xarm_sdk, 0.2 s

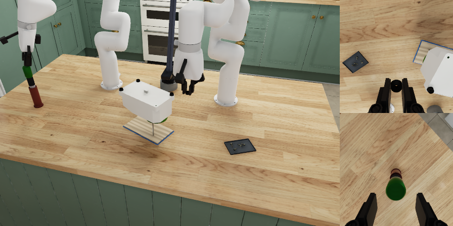R 347 -599 260, 19 -20 -96, -70 -71 0, 58. L 480 202 298, 0 0 -100, -12 -99 0, 16. Camera 1362 370 815, -79 -21 -58, -26 97 0
right.set_servo_cartesian([347.4, -599.5, 259.9, 179.8, -16.0, -44.6])
right.set_gripper_position(557)
left.set_servo_cartesian([480.5, 202.5, 298.1, -179.8, 0.0, -6.8])
left.set_gripper_position(157)

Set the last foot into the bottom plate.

right.set_servo_cartesian([347.5, -599.4, 260.0, 179.8, -16.0, -44.6])
left.set_servo_cartesian([480.9, 154.1, 293.1, -180.3, -0.1, 3.2])
left.set_gripper_position(132)
